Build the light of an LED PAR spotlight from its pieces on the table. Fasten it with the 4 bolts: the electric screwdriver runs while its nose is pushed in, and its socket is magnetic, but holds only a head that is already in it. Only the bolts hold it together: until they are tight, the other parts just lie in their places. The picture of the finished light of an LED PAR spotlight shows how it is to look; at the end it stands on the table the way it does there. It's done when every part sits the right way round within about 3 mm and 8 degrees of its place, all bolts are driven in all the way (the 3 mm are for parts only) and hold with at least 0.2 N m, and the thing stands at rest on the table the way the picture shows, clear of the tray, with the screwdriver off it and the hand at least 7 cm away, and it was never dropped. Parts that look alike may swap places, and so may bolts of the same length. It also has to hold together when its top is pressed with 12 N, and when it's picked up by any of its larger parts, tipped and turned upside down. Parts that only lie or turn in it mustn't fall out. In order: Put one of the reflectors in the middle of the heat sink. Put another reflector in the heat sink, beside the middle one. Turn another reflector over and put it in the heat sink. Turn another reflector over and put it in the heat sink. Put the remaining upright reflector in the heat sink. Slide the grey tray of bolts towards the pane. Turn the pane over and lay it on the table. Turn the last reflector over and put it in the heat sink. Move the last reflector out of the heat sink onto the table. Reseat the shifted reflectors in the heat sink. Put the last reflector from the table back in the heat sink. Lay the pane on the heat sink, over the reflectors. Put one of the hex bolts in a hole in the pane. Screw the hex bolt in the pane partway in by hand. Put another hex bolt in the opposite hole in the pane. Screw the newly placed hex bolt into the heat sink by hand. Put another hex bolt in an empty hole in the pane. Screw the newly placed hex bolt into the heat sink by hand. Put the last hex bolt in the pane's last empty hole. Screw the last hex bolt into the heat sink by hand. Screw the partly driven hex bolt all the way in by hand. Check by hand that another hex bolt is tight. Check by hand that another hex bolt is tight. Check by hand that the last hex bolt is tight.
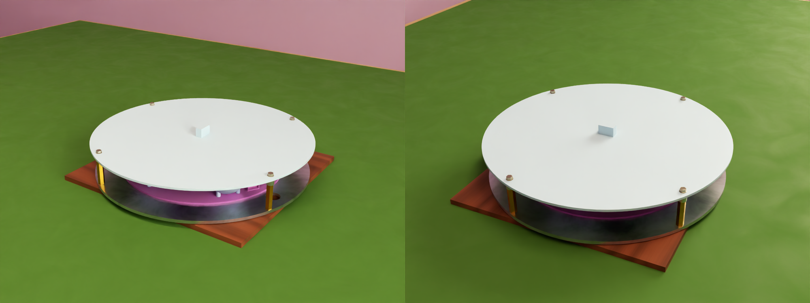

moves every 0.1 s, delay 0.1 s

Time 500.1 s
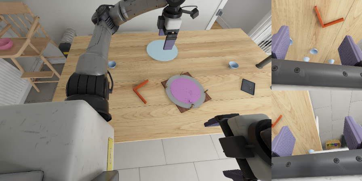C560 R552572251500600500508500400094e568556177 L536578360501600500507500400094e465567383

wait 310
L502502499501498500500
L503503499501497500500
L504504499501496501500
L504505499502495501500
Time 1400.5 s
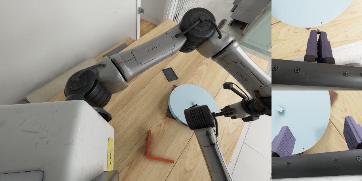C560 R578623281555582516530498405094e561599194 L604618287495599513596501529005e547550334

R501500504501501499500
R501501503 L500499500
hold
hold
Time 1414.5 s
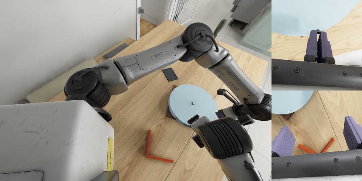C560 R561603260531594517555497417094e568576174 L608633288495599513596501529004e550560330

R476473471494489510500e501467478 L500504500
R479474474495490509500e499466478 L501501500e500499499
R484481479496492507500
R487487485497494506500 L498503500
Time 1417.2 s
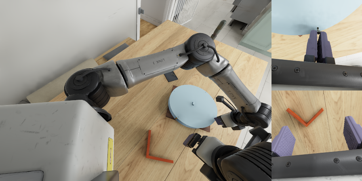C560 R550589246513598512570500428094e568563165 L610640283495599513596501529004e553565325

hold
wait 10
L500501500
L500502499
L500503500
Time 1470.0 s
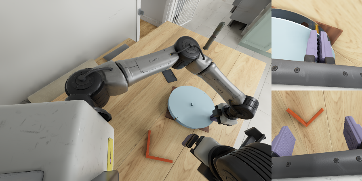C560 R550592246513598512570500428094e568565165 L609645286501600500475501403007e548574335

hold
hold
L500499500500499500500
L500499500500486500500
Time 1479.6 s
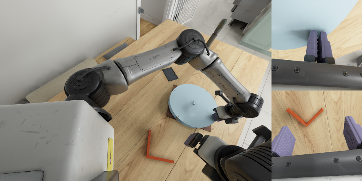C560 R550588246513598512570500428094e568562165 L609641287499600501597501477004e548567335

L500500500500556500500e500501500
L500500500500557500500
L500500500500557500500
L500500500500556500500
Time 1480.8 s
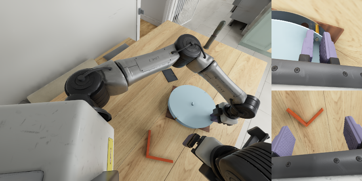C560 R550591246513598512570500428094e568564165 L609644286500600500474500403015e548571335

L500500500500475500500
L500500500500456500500
L500500500500446500500
L500500500500444500500
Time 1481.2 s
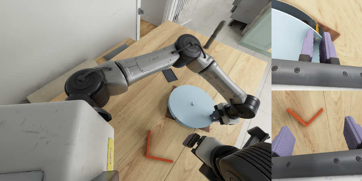C560 R550591246513598512570500428094e568564165 L609644287500600500517500401015e548571335

L500500500500443500500e501495499
L500500500500443500500
L500499500500444500500
L500499500500444500500
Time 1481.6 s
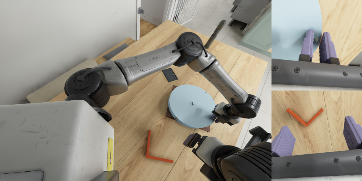C560 R550589246513598512570500428094e568563165 L609642287500600501583501444016e548569335

L500500500500444500500
L500501500500443500500
L500500500500444500500e501495498
L500500500500444500500
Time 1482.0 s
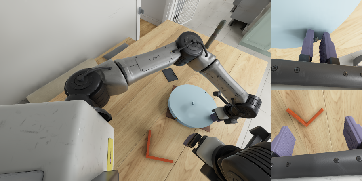C560 R550589246513598512570500428094e568563165 L608643287499600501598501522015e548568334

L500500500500444500500
L499502500500444500500
L500500500500443500500e501495498
Re500501501 L501499500500443500500
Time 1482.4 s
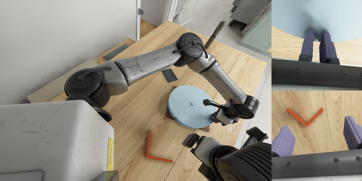C560 R550591246513598512570500428094e568564165 L608645287498600501552500585016e549569334

L501499500500444500500
L499501500500444500500
L499499500500444500500e501494498
Re500500500 L500500500500444500500
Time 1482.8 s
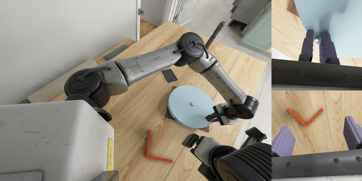C560 R550592246513598512570500428094e568565165 L608645287498600499474500597015e549568333

L501500500500444500500
L499502500500444500500
L499499500500443500500e501494497
Re499500500 L500499500500443500500
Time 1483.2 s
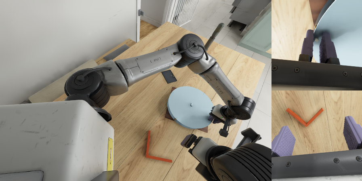C560 R550595246513598512570500428094e568568165 L608648286499600499413500549015e549569333

L501500500500444500500
L500502500500449500500
L499501500500468500500
L500498499500488500500
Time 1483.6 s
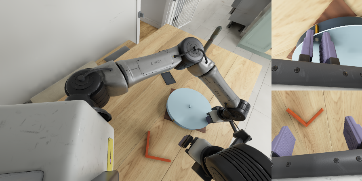C560 R550600246512598512570500428094e568574165 L608653286500600499403500476015e550572332

hold
hold
hold
hold
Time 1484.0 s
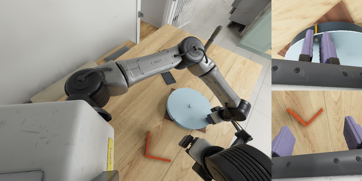C560 R550599246513598512570500428094e568573165 L608653286500600499404500472015e550571331

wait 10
L500500501500500500484
hold
L500500500
hold
hold
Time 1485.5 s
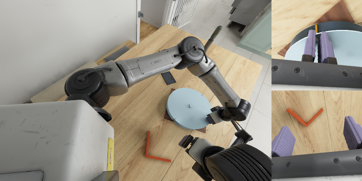C560 R550599246513598512570500428094e568573165 L608653286500600499404500472005e550571332

hold
L500500500500507500500
L500500500500527500500
L500500500500545500500
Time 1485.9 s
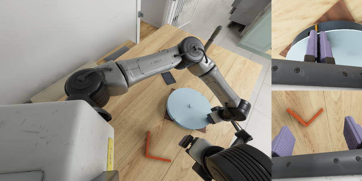C560 R550599246513598512570500428094e568573165 L608653286500600499401500488005e550572332

L500500500500554500500
L500500499500556500500
L500500499500556500500
L500500499500556500500
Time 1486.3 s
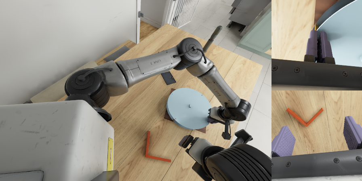C560 R550599246513598512570500428094e568573165 L608653286499600499421499562005e549573332

L500500499500556500500e500500500
L500500499500557500500
L500500500500557500500
L500500500499556500500
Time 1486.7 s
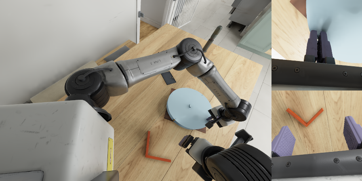C560 R550599246513598512570500428094e568573165 L608652287499600500490499600005e549574332

L500500500499556500500
L500500500500556500500
L500500500500556500500e500499499
L500500500500556500500
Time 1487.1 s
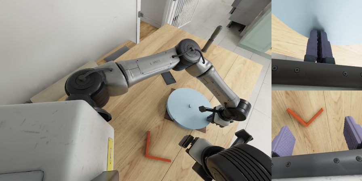C560 R550600246513598512570500428094e568574165 L608653287499600501565500576005e549575333

L499500500500556500500
L499500500500556500500
L500500500500556500500
L500500500500556501500
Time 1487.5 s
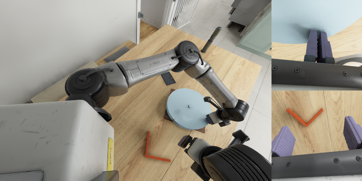C560 R550601246513598512570500428094e568575165 L608654287500600501600500506005e549577333

L500500500500556500500
L500500500500557500500
L500500500500556500500
L500500500500556500500
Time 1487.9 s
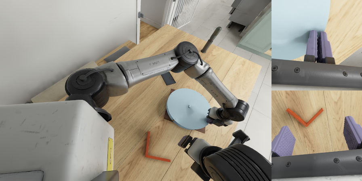C560 R550601246513598512570500428094e568575165 L609654287500600501574501432004e548578333

L500500500500556500500e501498500
L500500500500556500500
L500500500500556500500
L500500500500549500514
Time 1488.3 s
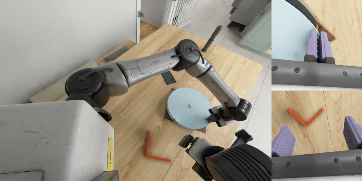C560 R550599246513598512570500428094e568573165 L609652286500600500502500400004e549576333

L500500500500530500511
hold
hold
hold
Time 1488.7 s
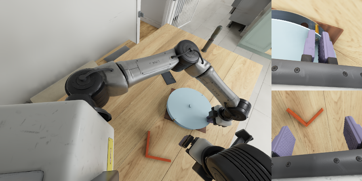C560 R550599246513598512570500428094e568573165 L609652286500600500476500403016e549576333

hold
L500500500500493500500
L500500500500473500500
L500500500500454500500
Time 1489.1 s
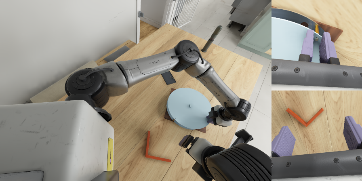C560 R550599246513598512570500428094e568573165 L609652286500600500491500400016e549576333

L500500500500445500500e501497498
L500500500500444500500
L501500500500444500500
L500501500500444500500
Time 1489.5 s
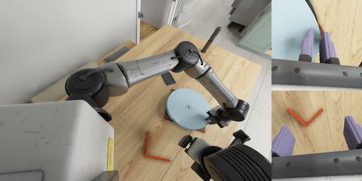C560 R550601246513598512570500428094e568575165 L609655287500600501565501424016e549578333

L499500500500444500500
L500499500500444500500e501496500
L500500500500444500500
L500500500500444500500
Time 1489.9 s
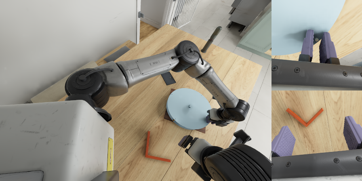C560 R550600246512598512570500428094e568573165 L609653287499600501600501494016e549575333

L500499500500444500500
L500500501500444500500
L500500500500444500500
L500501500500444500500e501496499
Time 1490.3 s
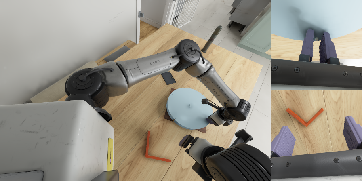C560 R550599246513598512570500428094e568573165 L608653287499600501573500568016e549575333

L500500500500444500500
L500499500500444500500
L500499500500444500500
L500501500500444500500
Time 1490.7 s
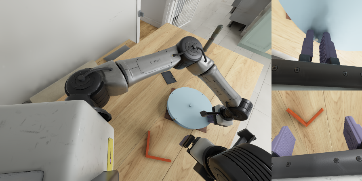C560 R550598246513598512570500428094e568572165 L608651287498600500502500600016e549572333

L500501500500444500500
L500500500500444500500
L501499500500444500500e501496497
L500499499500444500500
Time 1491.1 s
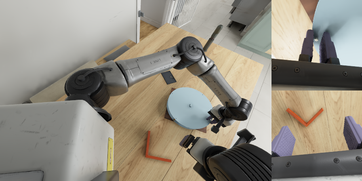C560 R550599246513598512570500428094e568573165 L608652286499600499430500571016e549573332

L500500499500443500500
L499503500500443500500
L500500500500444500500
L501499500500451500500e501495498
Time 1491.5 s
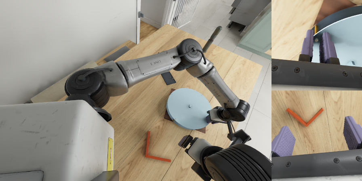C560 R550600246513598512570500428094e568574165 L608654286500600499400500498016e550574332

L500500500500471500500
L500500500
hold
L500500500500500500500
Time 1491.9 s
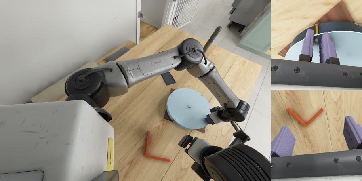C560 R550601246513598512570500428094e568574165 L608654286500600499404500472015e550573331

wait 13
L500499500500500500484
hold
L500500500
hold
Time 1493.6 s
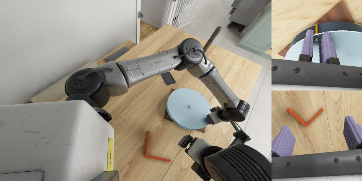C560 R550601246513598512570500428094e568574165 L608654286500600499404500472015e550573331

hold
hold
L500500500500501500500
L500500500500518500500
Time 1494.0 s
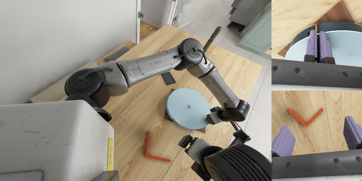C560 R550601246513598512570500428094e568574165 L608654286500600499404500473004e550573331

L500500500500540500500
L500500500500553500500
L500500500500556500500
L500500500500556500500
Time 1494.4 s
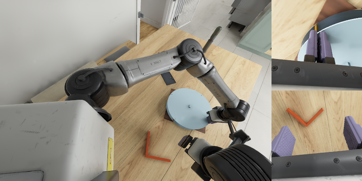C560 R550601246513598512570500428094e568574165 L608654286499600499404499528004e550574332

L500500500500556500500
L500500500500556500500
L500501500500556500500e500499500
L500501500500556500500
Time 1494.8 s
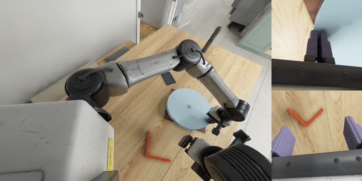C560 R550601246513598512570500428094e568574165 L608654286498600500454500589004e549575332

L500501500500556500500
L500501500500556500500
L500501500500556500500
L500500500500557500500
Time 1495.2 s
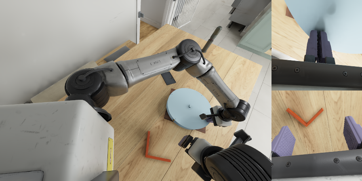C560 R550600246513598512570500428094e568574165 L608654287498600501531500595004e549575332

L500500499500557500500
L500500500500556500500e500499500
L500500500499556500500
L500500500500556501500
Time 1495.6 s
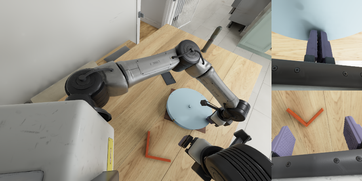C560 R550600246513598512570500428094e568574165 L608654287499600501590500543004e549576333

L500500500500556501500
L500500500500556500500
L500500499500556500500
L500500500500557500500e501499499
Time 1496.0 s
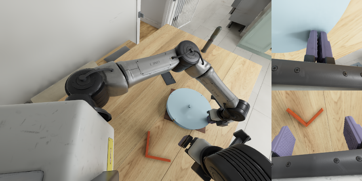C560 R550601246513598512570500428094e568574165 L609654287500600501593501464004e549577333

L500500500500556500500
L500500500500556500500
L500501500500556500500
L500501500500556500500
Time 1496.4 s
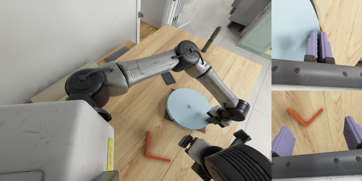C560 R550600246513598512570500428094e568574165 L609654287501600501539501408004e549577333

L500500500500555500514
L500500500500538500511
L500500500500517500500
hold
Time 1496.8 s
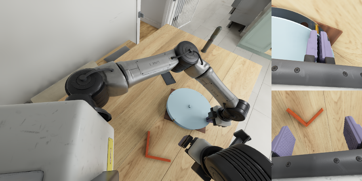C560 R550600246513598512570500428094e568574165 L609654286501600500477500403004e548577333

hold
hold
L500500500500498500500
L500500500500482500500e501496498
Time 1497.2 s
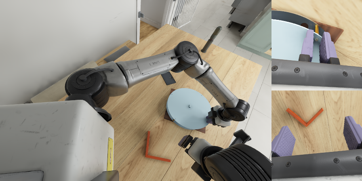C560 R550600246513598512570500428094e568574165 L609654286501600500476500403015e548577333

L500500500500460500500
L501500500500447500500
L500501500500444500500
L500500500500444500500
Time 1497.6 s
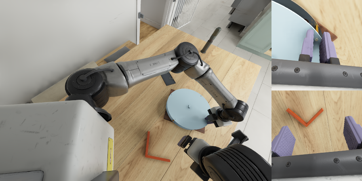C560 R550602246513598512570500428094e568575165 L609655287501600501531500405015e549578333

L500500501500444500500
L500500501500444500500e501497500
L499500500500444500500
L500499499500443500500
